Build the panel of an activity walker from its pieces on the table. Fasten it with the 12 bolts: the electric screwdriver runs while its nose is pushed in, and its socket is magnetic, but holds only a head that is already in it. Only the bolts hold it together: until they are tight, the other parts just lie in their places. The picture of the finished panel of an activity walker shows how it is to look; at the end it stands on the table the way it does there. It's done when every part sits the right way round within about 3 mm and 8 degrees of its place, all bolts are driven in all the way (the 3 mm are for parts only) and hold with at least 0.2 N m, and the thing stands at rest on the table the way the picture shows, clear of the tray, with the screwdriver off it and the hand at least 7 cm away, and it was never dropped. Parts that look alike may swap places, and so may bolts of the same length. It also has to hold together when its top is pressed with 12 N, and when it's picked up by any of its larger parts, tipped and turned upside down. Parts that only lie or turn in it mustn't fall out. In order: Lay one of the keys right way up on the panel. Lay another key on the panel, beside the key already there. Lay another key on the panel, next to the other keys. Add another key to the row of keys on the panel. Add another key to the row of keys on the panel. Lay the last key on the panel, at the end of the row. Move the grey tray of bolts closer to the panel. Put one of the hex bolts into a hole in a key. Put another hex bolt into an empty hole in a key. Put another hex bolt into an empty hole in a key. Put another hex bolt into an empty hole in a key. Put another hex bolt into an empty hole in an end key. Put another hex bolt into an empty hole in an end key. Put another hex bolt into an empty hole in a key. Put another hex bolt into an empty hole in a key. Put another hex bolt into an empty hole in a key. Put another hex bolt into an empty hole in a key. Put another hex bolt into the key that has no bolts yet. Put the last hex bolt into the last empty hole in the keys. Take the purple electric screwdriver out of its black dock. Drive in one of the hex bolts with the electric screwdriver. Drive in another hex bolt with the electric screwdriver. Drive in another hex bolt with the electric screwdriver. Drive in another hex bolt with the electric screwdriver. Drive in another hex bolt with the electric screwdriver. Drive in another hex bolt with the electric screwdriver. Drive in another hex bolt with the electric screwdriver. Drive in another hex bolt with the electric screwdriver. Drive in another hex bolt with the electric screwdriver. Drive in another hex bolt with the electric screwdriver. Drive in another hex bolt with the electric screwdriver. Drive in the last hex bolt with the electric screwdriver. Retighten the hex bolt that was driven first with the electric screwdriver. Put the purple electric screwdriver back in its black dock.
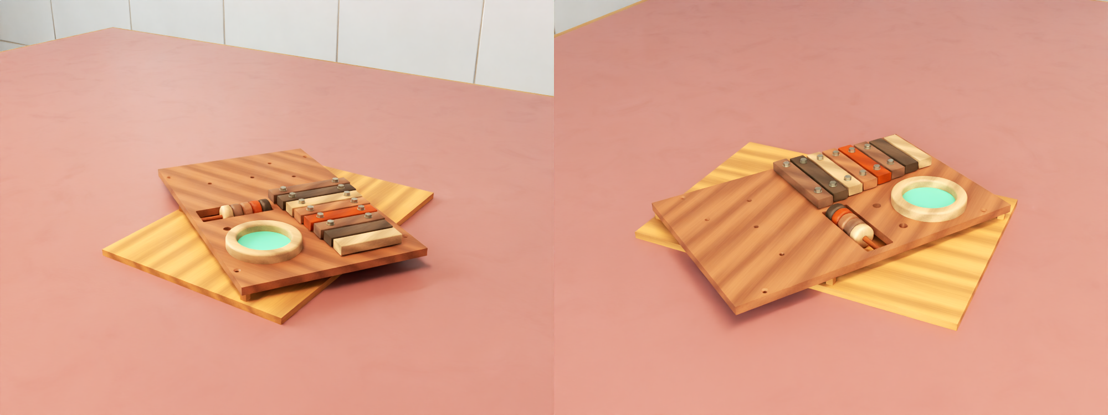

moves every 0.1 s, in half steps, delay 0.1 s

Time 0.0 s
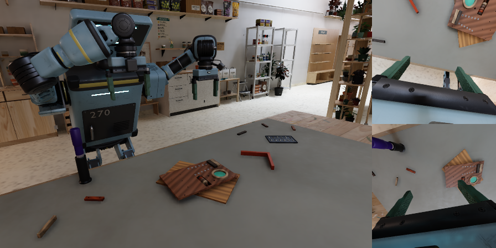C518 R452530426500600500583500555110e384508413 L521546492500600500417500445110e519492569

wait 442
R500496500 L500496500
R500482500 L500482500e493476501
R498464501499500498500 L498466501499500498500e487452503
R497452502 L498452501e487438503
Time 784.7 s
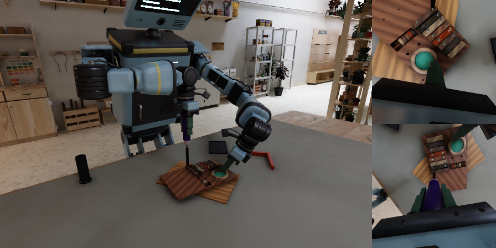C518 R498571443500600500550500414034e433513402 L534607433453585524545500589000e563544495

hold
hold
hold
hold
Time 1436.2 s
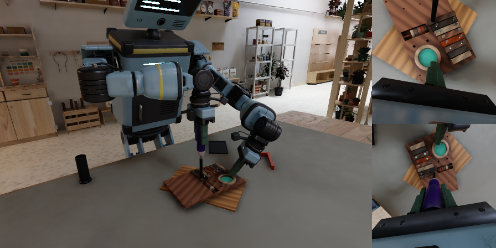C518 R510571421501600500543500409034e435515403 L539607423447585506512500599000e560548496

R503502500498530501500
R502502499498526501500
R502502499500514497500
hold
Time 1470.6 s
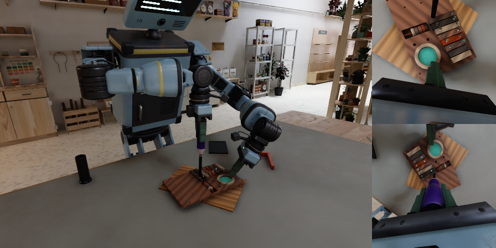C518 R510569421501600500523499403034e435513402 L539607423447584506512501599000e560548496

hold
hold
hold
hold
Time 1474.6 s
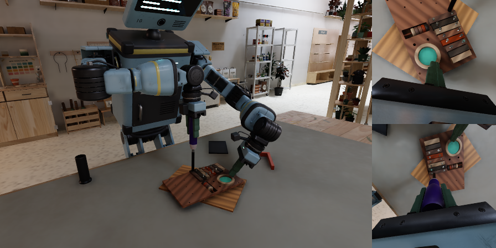C518 R504569431501600500549499413034e433514401 L539607423447584506512501599000e560548496

hold
hold
hold
hold
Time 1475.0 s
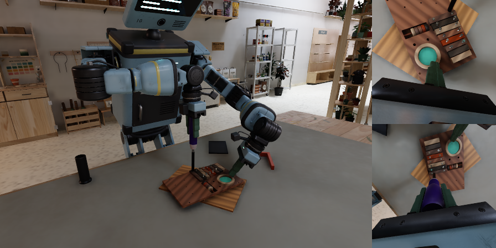C518 R504569431501600500549499413034e433514401 L539607423447584506512501599000e560548496

hold
hold
hold
hold
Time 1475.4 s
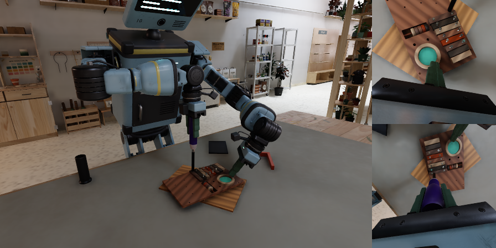C518 R504569431501600500549499413034e433514401 L539607423447584506512501599000e560548496

hold
hold
hold
hold
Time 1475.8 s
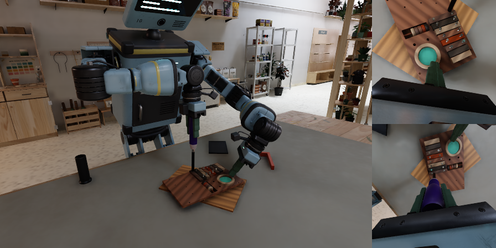C518 R504569431501600500549499413034e433514401 L539607423447584506512501599000e560548496

hold
hold
hold
hold
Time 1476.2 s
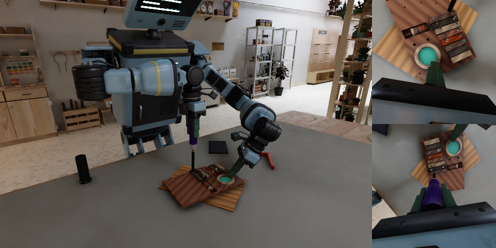C518 R504569431501600500549499413034e433514401 L539607423447584506512501599000e560548496

hold
hold
hold
hold
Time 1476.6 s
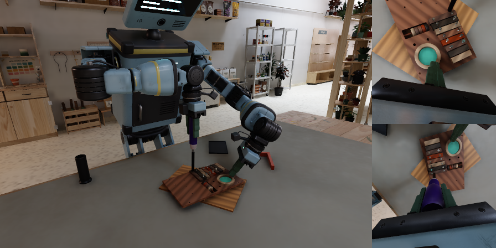C518 R504569431501600500549499413034e433514401 L539607423447584506512501599000e560548496

hold
hold
hold
hold
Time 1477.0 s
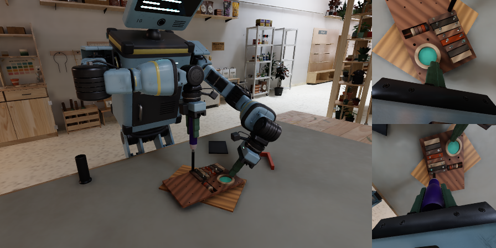C518 R504569431501600500549499413034e433514401 L539607423447584506512501599000e560548496

hold
hold
hold
hold
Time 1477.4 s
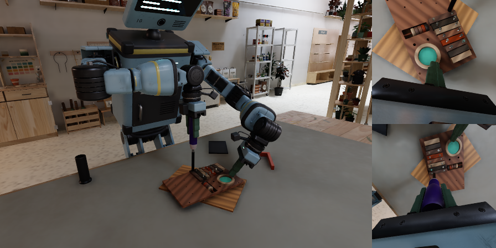C518 R504569431501600500549499413034e433514401 L539607423447584506512501599000e560548496

hold
hold
hold
hold
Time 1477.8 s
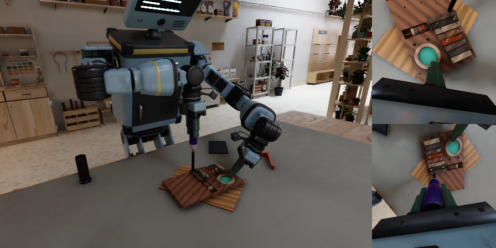C518 R504569431501600500549499413034e433514401 L539607423447584506512501599000e560548496

hold
hold
hold
hold
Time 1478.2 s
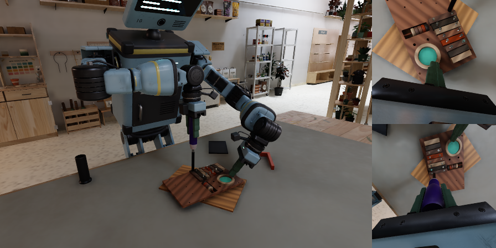C518 R504569431501600500549499413034e433514401 L539607423447584506512501599000e560548496

hold
hold
hold
hold
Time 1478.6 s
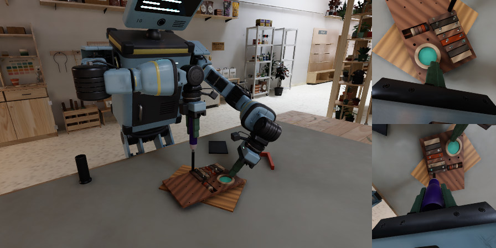C518 R504569431501600500549499413034e433514401 L539607423447584506512501599000e560548496

R502498503
R506498508
R509500511
R507502512
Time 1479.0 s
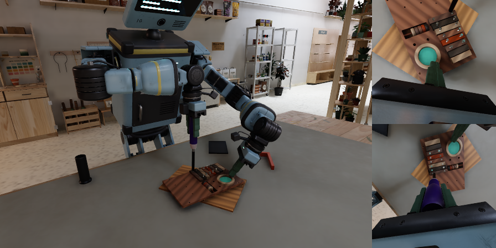C518 R505569433501600500549499413034e434514402 L539607423447584506512501599000e560548496

R505502509
R504502505
R503502500
R502502499
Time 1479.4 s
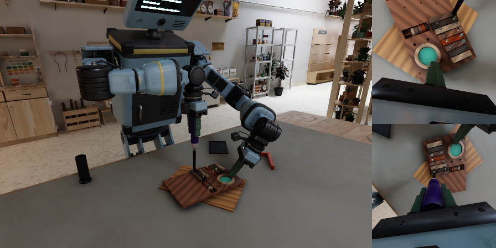C518 R505569435501600500549499413034e435514402 L539607423447584506512501599000e560548496

R502502499
hold
R500502500
hold
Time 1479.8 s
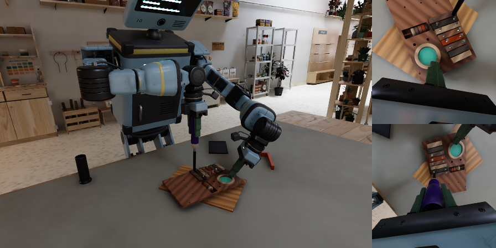C518 R506570435501600499549499413034e435514402 L539607423447584506512501599000e560548496

hold
hold
hold
hold
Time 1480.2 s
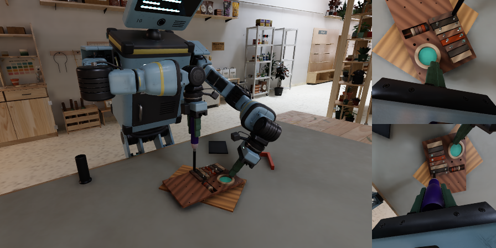C518 R505570435501600499549499413034e435514402 L539607423447584506512501599000e560548496

hold
hold
hold
hold
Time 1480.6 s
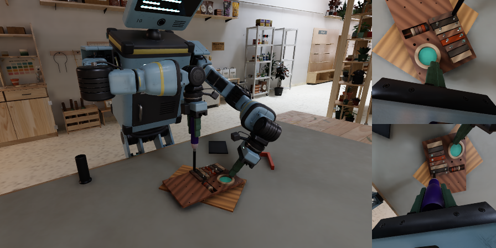C518 R505570435501600499549499413034e435514402 L539607423447584506512501599000e560548496

hold
hold
hold
hold
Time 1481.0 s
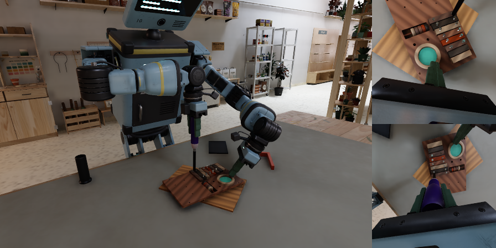C518 R505570435501600499549499413034e435514402 L539607423447584506512501599000e560548496

hold
hold
hold
hold
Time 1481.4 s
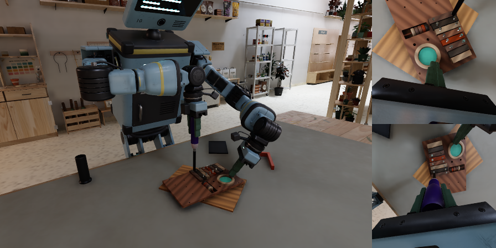C518 R505570435501600499549499413034e435514402 L539607423447584506512501599000e560548496

hold
hold
hold
hold
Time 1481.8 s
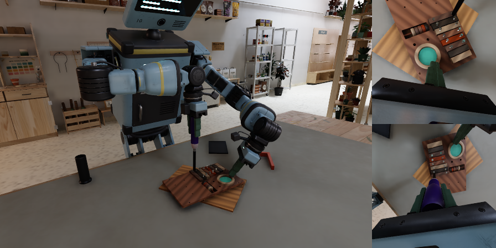C518 R505570435501600499549499413034e435514402 L539607423447584506512501599000e560548496

hold
hold
hold
hold
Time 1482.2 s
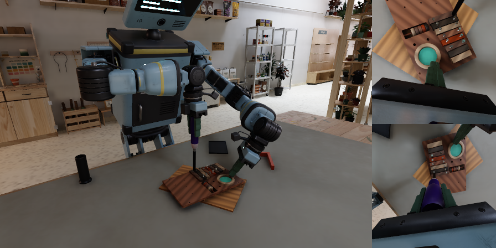C518 R505570435501600499549499413034e435514402 L539607423447584506512501599000e560548496

hold
hold
hold
hold
